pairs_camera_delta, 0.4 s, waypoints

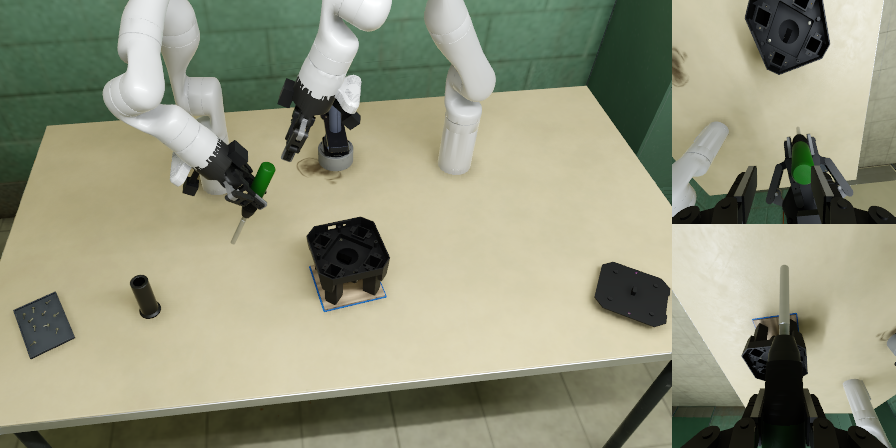R -161 -60 1193, 58 51 64, -11 -73 68, 30. L -84 -155 1127, -38 61 70, -8 73 -68, 50. Camera 1121, -1 -68 -73

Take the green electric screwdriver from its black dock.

R: position x=+0 y=-1 z=-1 grip=-10 | L: position x=-28 y=+18 z=-7 rotation rx=-0.3 ry=-9.4 rz=-6.3
